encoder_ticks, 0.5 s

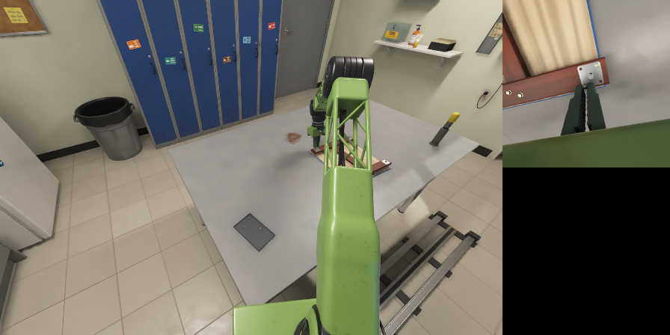R joints 16 57 74 -8 58 147, 960 -285 28, -19 -8 -98, -37 93 0, 6. Torso joints 580. Base. Head -5 42. Camera 23 187 748, 74 -7 -67, -9 -100 0
2228,2701,2889,1952,2710,3725,6,580,0,0,2048,1990,2526

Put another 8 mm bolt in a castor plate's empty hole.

2228,2700,2893,1953,2707,3724,0,580,0,0,2048,1992,2527
